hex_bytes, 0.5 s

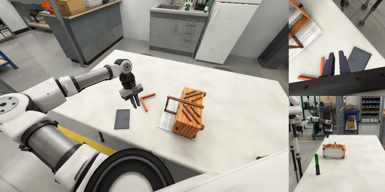R -43 492 359, 24 93 -28, -76 0 -65, 12. Base. Head -16 49. Camera 669, 0 76 65, 100 0 0

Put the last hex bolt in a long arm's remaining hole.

65997685B9D19D8469E3E800800800800800
